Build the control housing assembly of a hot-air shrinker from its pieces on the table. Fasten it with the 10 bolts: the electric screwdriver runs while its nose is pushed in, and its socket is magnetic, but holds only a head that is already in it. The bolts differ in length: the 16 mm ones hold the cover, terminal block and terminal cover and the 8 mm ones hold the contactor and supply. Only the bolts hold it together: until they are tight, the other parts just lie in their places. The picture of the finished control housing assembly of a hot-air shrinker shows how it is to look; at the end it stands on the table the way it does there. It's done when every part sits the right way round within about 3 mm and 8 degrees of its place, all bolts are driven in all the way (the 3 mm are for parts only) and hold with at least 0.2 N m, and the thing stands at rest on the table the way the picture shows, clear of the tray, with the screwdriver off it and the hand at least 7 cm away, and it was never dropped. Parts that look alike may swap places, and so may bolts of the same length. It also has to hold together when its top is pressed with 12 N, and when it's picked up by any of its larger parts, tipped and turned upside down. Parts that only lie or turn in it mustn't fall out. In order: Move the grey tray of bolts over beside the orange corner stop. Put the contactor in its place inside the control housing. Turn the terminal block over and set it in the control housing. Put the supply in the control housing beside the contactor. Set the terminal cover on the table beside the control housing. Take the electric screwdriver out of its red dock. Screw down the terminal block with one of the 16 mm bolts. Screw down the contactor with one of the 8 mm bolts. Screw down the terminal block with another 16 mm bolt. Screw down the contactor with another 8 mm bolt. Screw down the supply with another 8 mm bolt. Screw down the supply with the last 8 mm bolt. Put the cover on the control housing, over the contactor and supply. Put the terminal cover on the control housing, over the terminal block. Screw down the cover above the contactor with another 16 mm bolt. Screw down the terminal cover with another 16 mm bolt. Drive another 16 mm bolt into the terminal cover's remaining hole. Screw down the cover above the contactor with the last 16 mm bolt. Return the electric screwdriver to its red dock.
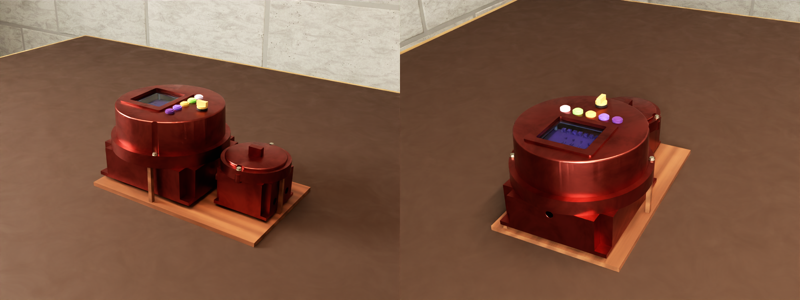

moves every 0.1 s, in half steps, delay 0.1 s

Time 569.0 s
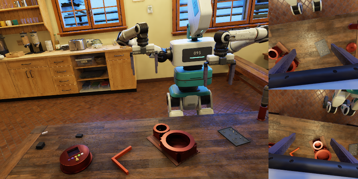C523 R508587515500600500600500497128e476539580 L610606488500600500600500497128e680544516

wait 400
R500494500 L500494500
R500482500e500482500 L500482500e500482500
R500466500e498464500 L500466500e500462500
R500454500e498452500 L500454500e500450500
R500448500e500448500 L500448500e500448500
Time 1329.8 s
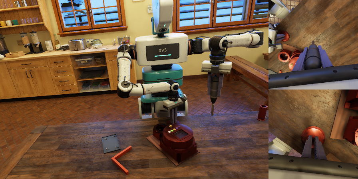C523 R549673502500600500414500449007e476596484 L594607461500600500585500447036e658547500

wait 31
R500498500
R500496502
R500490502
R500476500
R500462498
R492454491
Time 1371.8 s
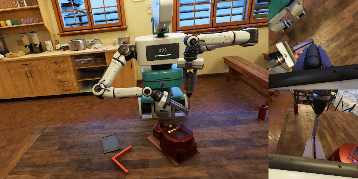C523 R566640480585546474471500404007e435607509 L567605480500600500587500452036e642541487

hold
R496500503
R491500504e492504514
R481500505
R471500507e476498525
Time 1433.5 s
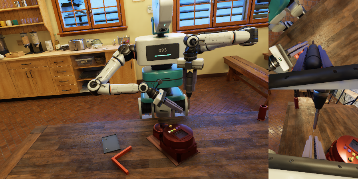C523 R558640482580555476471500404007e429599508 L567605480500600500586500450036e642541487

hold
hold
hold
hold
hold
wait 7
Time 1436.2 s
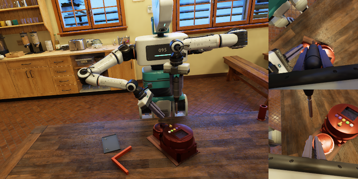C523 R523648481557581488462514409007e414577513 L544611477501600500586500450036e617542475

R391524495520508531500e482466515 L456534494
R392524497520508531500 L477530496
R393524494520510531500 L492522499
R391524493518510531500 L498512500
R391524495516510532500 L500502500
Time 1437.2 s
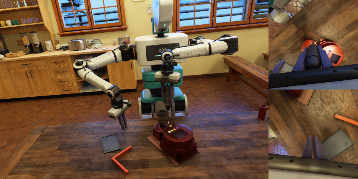C523 R464661478504599514437513424007e410569518 L536620476500600500586500450036e611546473

R395518494510510535500
R402518495510510533500
R420514494508508525500
R447510497505504517500
R471504499502502512500
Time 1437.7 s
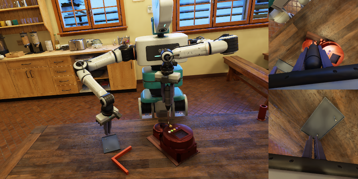C523 R439665477480595524428502431007e411570515 L536620476500600499586500450036e611545473

R488500500
R498500498
hold
hold
hold
hold
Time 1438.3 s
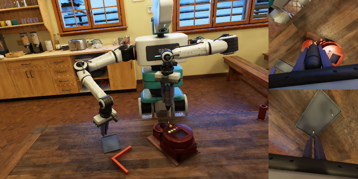C523 R436666477476594524428499431007e411570514 L536620476500600499586500450036e611545473

hold
hold
hold
hold
hold
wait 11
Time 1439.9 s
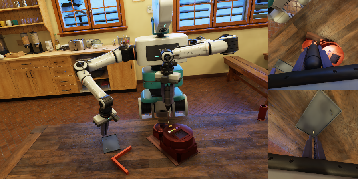C523 R436666477476594524428499431007e411570514 L536620476500600499586500450036e611545473

hold
hold
hold
hold
hold
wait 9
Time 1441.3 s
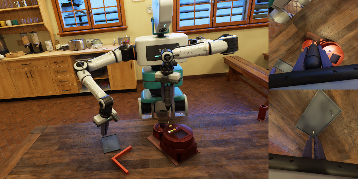C523 R436666477476594524428499431007e411570514 L536620476500600499586500450036e611545473

hold
hold
hold
hold
hold
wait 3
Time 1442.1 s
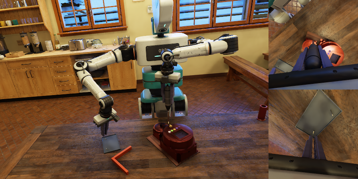C523 R436666477476594524428499431007e411570514 L536620476500600499586500450036e611545473

hold
hold
hold
hold
hold
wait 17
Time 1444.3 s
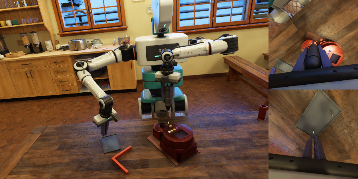C523 R436666477476594524428499431007e411570514 L536620476500600499586500450036e611545473

hold
hold
hold
hold
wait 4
R500504500 L498498502
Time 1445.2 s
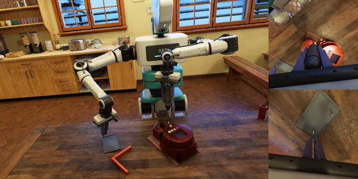C523 R436666477476594524428499431007e411570514 L536620476500600499586500450036e611545473

R498510502 L496500503
R498518502 L493502505
R498524502 L491502506
R499526504 L492502503
R499522504 L496504503
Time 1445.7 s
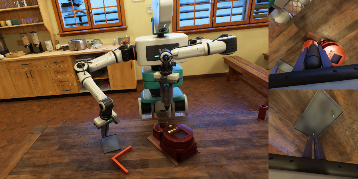C523 R436672477476594524428499431007e412572514 L534621477500600499586500450036e609546473

R498516502 L498504502
R498512502 L500502500
R498508502 L500502500
R498506500 L500504500
R500504500502500500493 L500506500
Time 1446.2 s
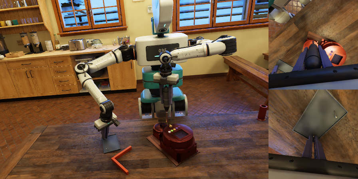C523 R435674478476594524428499431008e412573514 L534622477500600499586500450036e609547473

R500502500 L500506500
L500510500
L500512500
hold
hold
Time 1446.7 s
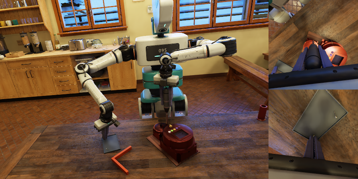C523 R436674478476594525428500431002e413573513 L534624477500600499586500450036e609548472

L498498500
hold
L500498500
hold
L500498500
hold
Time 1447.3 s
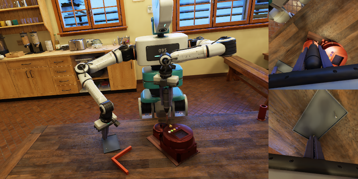C523 R436674478476594525428500431002e413573513 L534624477500600499586500450036e609548472

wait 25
L500500500
L500504500
L500508500
L500508500
hold
L500506500
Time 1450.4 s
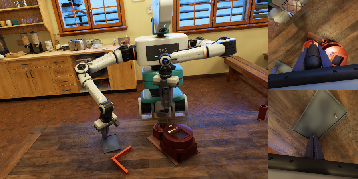C523 R436674478476594525428500431002e413573513 L534625477500600499586500450036e609548472

hold
hold
L500506500
hold
hold
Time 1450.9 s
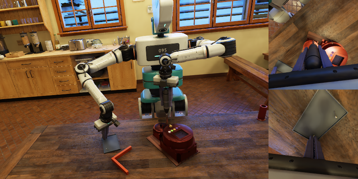C523 R436674478476594525428500431002e413573513 L534625477500600499586499450036e608548472

hold
hold
L502506500
hold
hold
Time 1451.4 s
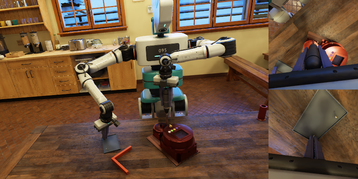C523 R436674478476594525428500431002e413573513 L534625477500600499586500450036e609548472

L500506500
hold
hold
L502506500
hold
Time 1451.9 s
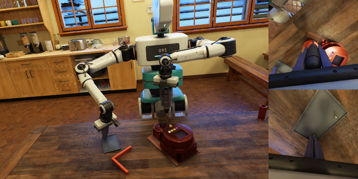C523 R436674478476594525428500431002e413573513 L534625477500600499586500450036e609549472

hold
L500506500
hold
hold
L502506500
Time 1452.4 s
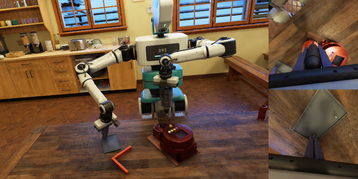C523 R436674478476594525428500431002e413573513 L534626477500600499586500450036e609549472

hold
L500508500
hold
hold
hold
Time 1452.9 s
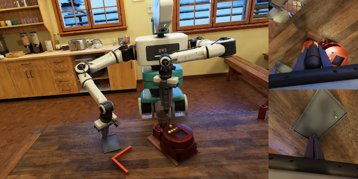C523 R436674478476594525428500431002e413573513 L534626477500600499586499450036e608549472

hold
hold
hold
hold
L502506500
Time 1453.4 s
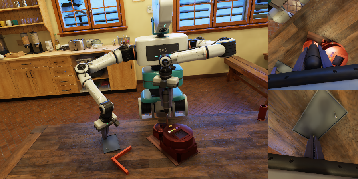C523 R436674478476594525428500431002e413573513 L534626477500600499586499450036e608549472

hold
hold
L500506500
hold
hold
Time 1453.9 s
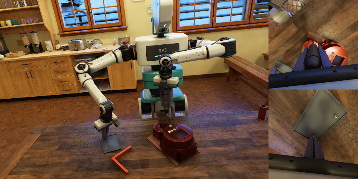C523 R436674478476594525428500431002e413573513 L534626477500600499586500450036e608549472

hold
L502508500
hold
hold
hold
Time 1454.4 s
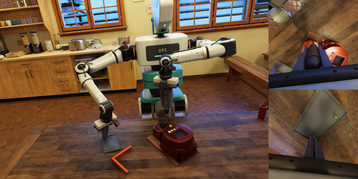C523 R436674478476594525428500431002e413573513 L534626477500600499586500450036e609549472

hold
hold
L500506500
hold
hold
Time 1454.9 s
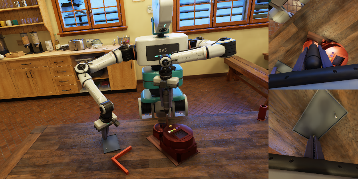C523 R436674478476594525428500431002e413573513 L534626477500600499586500450036e608549472

hold
hold
L502506500
hold
hold
